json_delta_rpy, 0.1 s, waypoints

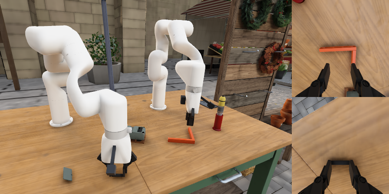R 587 -122 31, 0 0 -100, -41 -91 0, 42. L 476 283 109, 0 0 -100, 85 -53 1, 50. Camera 1054 -230 480, -86 39 -33, 41 91 3

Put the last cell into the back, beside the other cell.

{"right": {"position": {"x": -3.3, "y": 5.2, "z": 24.4}, "rotation": {"roll": 0.0, "pitch": 0.5, "yaw": 0.3}, "grip": 0.38}, "left": {"position": {"x": -0.1, "y": -0.2, "z": 0.2}, "rotation": {"roll": -0.1, "pitch": 0.0, "yaw": 0.0}}}
